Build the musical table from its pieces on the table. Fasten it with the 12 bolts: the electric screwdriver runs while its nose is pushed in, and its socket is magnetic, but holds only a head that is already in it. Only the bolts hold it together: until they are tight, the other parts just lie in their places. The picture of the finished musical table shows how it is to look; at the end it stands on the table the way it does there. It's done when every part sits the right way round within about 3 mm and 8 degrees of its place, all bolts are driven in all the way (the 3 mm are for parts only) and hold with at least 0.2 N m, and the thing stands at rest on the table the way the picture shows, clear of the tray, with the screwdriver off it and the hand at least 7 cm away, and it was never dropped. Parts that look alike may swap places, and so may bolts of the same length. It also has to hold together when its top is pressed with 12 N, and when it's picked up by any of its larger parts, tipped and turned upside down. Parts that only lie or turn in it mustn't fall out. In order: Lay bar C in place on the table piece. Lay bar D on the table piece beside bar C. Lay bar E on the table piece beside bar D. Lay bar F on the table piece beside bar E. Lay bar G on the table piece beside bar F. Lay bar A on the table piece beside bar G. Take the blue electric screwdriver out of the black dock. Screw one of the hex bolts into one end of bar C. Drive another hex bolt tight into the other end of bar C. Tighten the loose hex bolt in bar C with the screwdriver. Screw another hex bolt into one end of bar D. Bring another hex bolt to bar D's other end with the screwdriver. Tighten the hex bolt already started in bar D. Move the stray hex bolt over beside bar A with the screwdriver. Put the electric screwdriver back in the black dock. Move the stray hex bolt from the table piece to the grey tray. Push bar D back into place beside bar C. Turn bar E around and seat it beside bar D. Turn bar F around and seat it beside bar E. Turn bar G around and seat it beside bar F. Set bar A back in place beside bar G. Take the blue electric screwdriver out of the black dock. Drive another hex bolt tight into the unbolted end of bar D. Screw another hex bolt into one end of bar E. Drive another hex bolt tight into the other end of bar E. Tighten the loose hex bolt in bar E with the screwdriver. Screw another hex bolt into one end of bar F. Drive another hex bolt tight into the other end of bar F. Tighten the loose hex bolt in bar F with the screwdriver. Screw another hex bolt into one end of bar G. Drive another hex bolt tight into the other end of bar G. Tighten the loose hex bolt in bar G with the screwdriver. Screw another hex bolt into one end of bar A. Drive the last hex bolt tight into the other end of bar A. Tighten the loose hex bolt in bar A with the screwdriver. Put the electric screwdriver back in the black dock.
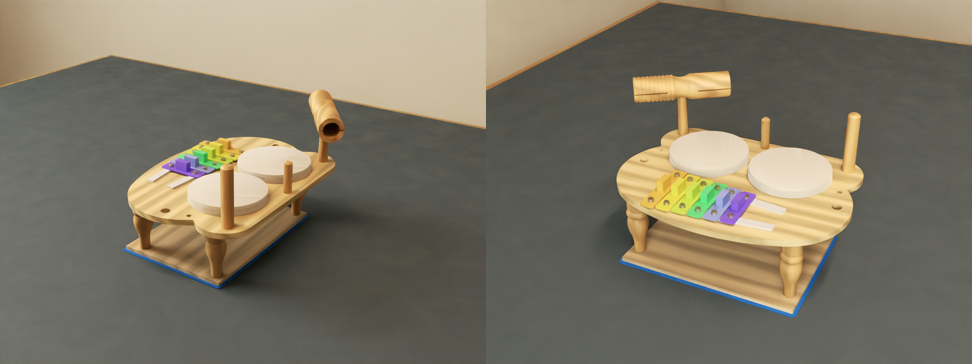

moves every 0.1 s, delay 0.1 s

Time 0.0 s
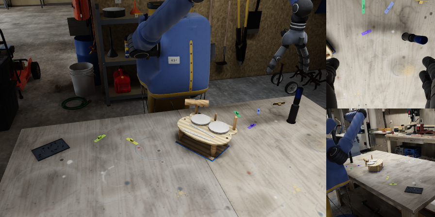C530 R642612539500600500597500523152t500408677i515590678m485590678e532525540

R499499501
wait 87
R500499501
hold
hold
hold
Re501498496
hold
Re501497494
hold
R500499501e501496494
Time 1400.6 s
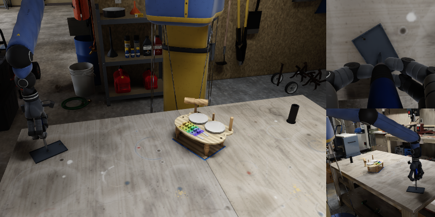C530 R364673492505600498508497400015t500479658i515516660m485516660e356530588

R499498491499522500500
R498497490499522500500
R497498489500523500500
R498498489500523500500
R499498487500522501500
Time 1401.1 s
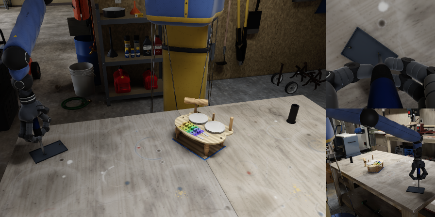C530 R363673486504600496465498406015t500479658i515516660m485516660e360534586

R499497484499521501500e515509484
R499497486499515500500
R499496490500507500500
R500496493
R500496495
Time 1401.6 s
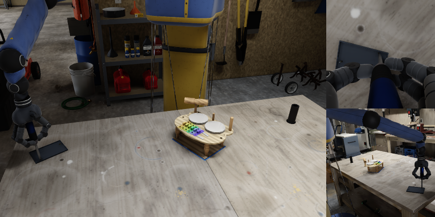C530 R361673478503600495438498422015t500479658i515516660m485516660e365537581

R499497497499499501500
R500497497
R500497498
hold
hold
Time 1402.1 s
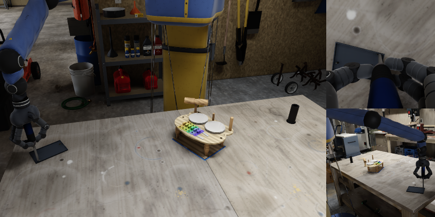C530 R360672476502600495438497421015t500479658i515516660m485516660e366537579

hold
hold
hold
R501497501500501500500
R501494502500504500500
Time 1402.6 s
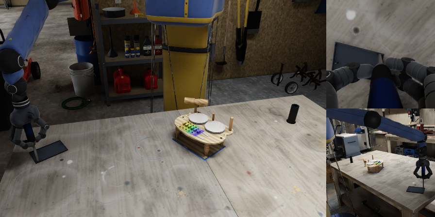C530 R360672476502600495438497421015t500479658i515516660m485516660e366537579

R502489503500507500500
R502489504500513500500
R503492505500519500500
R499497511495520496500
R496499515489519492500e470510546
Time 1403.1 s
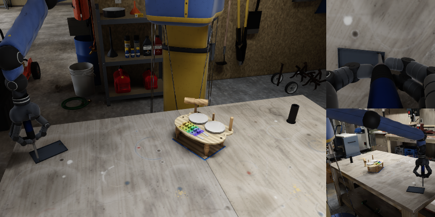C530 R361669477501600494424497435015t500479658i515516660m485516660e364538582

R493500520484518490500
R496501521482518490500
R498502522481518491500
R502503521480518493500e477515570
R505504521479518494500
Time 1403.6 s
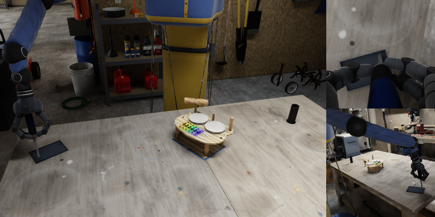C530 R358671485509594466406497467015t500479658i515516660m485516660e346544615

R508505521478518495500t500517489
R509508521478518497500
R511509519478518499500
R513510517478518500500e506526532
R515512517478518502500
